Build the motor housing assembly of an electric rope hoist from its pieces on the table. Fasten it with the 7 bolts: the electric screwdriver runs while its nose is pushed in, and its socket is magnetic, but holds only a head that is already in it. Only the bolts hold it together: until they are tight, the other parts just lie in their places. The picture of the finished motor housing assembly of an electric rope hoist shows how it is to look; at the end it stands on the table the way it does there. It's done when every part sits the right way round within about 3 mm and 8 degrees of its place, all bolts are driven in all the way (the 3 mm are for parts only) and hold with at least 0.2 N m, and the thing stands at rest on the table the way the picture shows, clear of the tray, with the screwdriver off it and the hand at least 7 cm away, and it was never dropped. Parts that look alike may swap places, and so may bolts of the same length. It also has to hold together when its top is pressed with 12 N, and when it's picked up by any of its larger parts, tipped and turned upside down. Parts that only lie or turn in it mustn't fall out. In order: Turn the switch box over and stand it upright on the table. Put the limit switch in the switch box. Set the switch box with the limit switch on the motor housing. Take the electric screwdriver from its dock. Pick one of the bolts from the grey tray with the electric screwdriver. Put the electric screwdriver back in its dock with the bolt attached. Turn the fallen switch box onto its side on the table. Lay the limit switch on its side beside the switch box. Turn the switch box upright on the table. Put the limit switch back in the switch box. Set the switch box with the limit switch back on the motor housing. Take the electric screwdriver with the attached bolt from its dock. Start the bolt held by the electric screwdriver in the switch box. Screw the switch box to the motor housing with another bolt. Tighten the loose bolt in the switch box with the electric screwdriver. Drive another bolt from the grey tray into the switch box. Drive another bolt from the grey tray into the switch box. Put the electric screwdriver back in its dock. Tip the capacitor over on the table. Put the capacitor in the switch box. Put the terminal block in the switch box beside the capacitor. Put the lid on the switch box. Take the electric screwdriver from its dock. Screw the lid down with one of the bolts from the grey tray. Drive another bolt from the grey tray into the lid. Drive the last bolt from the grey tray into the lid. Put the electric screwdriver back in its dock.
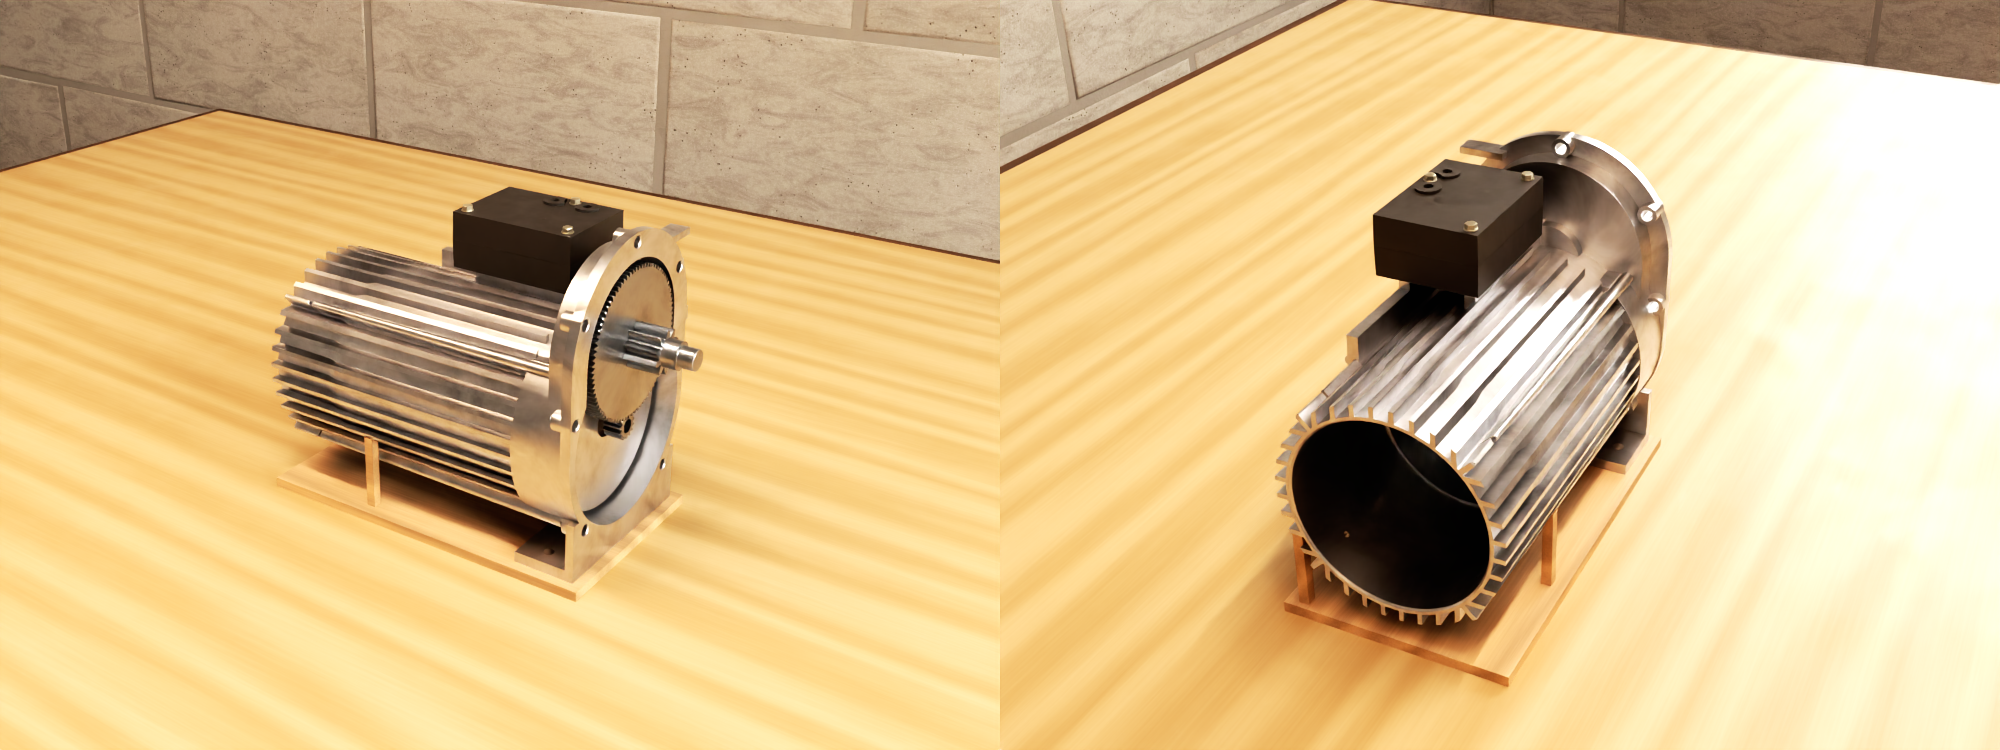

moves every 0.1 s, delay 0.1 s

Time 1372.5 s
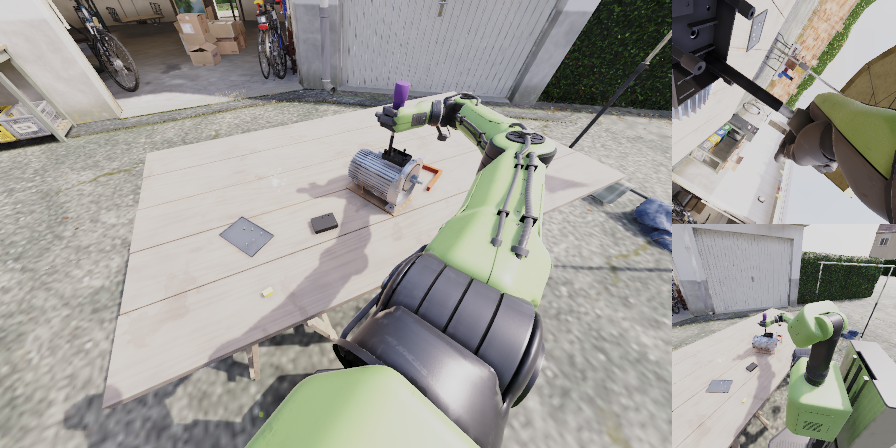C550 R532577420430509571429506430000t511559620i519546619m505546575r491536565e575558333 E452550

hold
hold
hold
hold
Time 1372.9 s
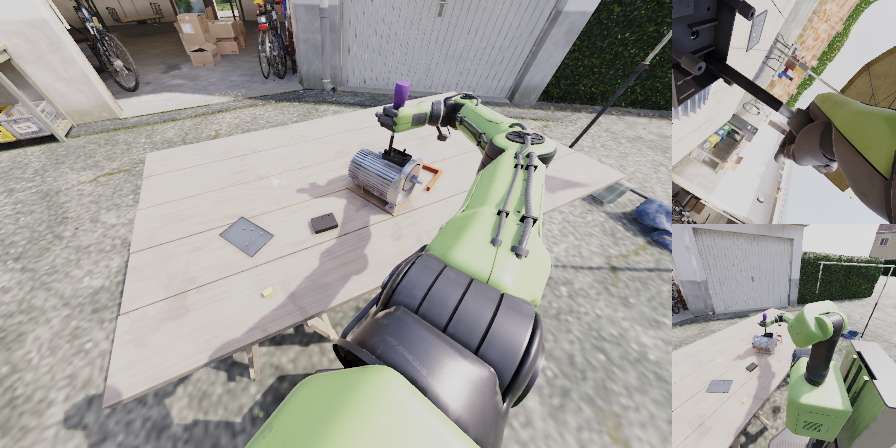C550 R532577420430508571429507430000t511559620i519546619m505546575r491535565e575558333 E452550

hold
hold
hold
hold
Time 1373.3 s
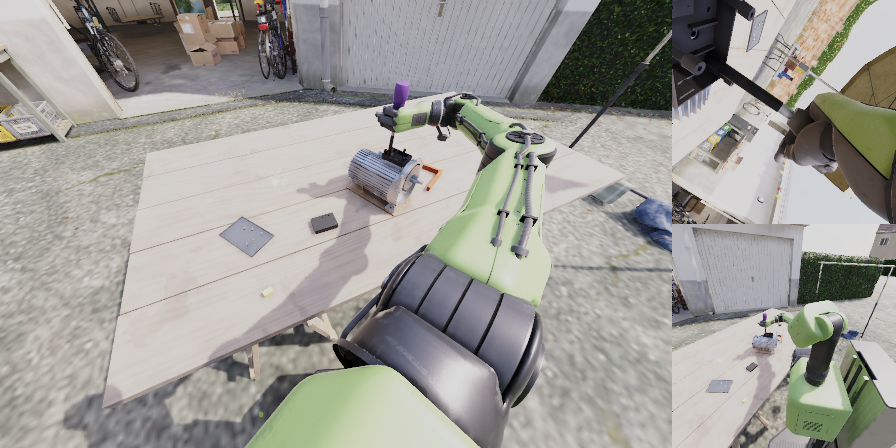C550 R532577420430508571429507430000t511559620i519546619m505546575r491535565e575558333 E452550

hold
hold
hold
hold
